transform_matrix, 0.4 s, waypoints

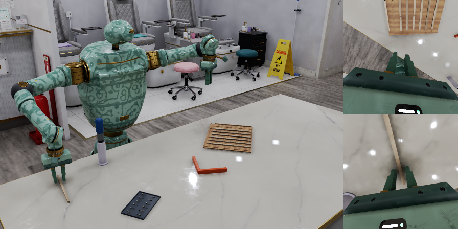R 477 -503 19, -1 0 -100, -15 -99 0, 24. L 463 361 283, 0 0 -100, 40 -92 0, 20. Base. Camera 1757 -871 816, -74 56 -38, 61 80 0
right matrix: 0.989 -0.148 -0.009 0.477 -0.148 -0.989 0.002 -0.503 -0.009 -0.001 -1.000 0.019; gripper: 0.024
left matrix: 0.915 0.402 -0.002 0.463 0.402 -0.915 -0.002 0.361 -0.003 0.001 -1.000 0.283; gripper: 0.020
base: 0.000 0.000 0.000

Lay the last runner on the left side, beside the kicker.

right matrix: 0.989 -0.148 -0.001 0.478 -0.148 -0.989 -0.001 -0.503 0.000 0.001 -1.000 0.014; gripper: 0.026
left matrix: 0.915 0.403 -0.002 0.463 0.403 -0.915 -0.002 0.361 -0.003 0.001 -1.000 0.283
